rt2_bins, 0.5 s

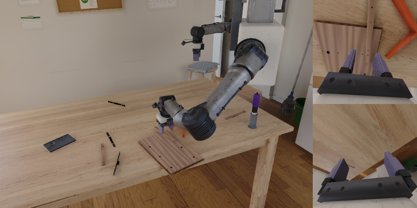R 329 -400 309, 0 0 -100, 0 -100 0, 94. L 422 210 79, 11 -18 -98, -75 -67 4, 46. Base. Camera 160 1301 763, 25 -87 -43, -97 -25 -4

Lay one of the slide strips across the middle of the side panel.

0 128 128 128 128 128 128 0 144 104 129 161 147 157 129 128 128 128
